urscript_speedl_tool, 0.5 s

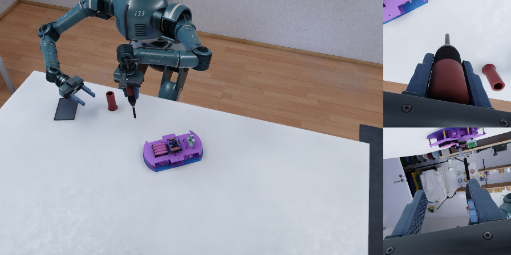R -464 1241 1293, 81 22 -54, 56 0 83, 56. L -246 1135 1206, 1 100 0, -95 1 31, 35. Base. Camera 1378, 0 74 67, 100 0 0

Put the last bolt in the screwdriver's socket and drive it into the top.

speedl(in_tool([0.000, 0.000, -0.001, 0.00, 0.00, 0.00]), a=5) # right
rq_move(116) # right
speedl(in_tool([-0.011, -0.226, 0.041, 0.01, -0.01, 0.40]), a=5) # left
rq_move(255) # left
set_base([0.000, 0.000, 0.000])
